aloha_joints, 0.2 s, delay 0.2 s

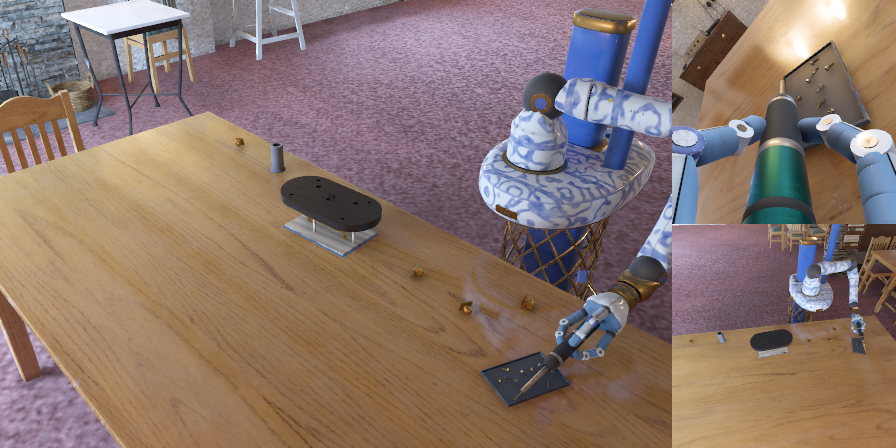R joints -105 85 -37 104 -70 36 -22, 419 334 59, 95 -12 -30, -32 -23 -92, 21, tips 0 -23 145, 16 10 145, -12 8 146. Torso joints 595. Base. Camera 1389 662 933, -58 -61 -54, -72 69 0
[-1.839, 1.482, -0.640, 1.813, -1.215, 0.627, -0.380, 0.15, 0.000, -0.023, 0.145, 0.016, 0.010, 0.145, -0.012, 0.008, 0.146, 0.595, 0.000, 0.000, 0.000]

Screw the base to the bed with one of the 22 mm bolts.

[-1.836, 1.459, -0.641, 1.815, -1.211, 0.635, -0.403, 0.05, 0.001, 0.008, 0.126, -0.014, -0.020, 0.113, 0.010, -0.007, 0.129, 0.595, 0.000, 0.000, 0.000]
